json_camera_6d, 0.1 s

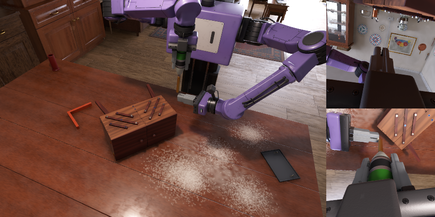R 64 -162 760, -4 73 68, -99 -11 6, 37. L 75 -46 858, -88 -24 42, -47 60 -65, 2. Base. Camera 785, 3 -72 -69
{"right": {"position": [0.064, -0.162, 0.760], "rotation": [-0.119, 0.673, -0.730, -0.992, -0.107, 0.063], "gripper": 0.037}, "left": {"position": [0.075, -0.046, 0.858], "rotation": [0.095, 0.766, 0.636, -0.470, 0.597, -0.650], "gripper": 0.002}, "base": [0.000, 0.000, 0.000]}

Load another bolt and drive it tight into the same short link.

{"right": {"position": [0.064, -0.163, 0.760], "rotation": [-0.119, 0.673, -0.730, -0.992, -0.107, 0.063], "gripper": 0.027}, "left": {"position": [0.069, -0.049, 0.861], "rotation": [0.097, 0.767, 0.634, -0.470, 0.597, -0.650], "gripper": 0.000}, "base": [0.000, 0.000, 0.000]}
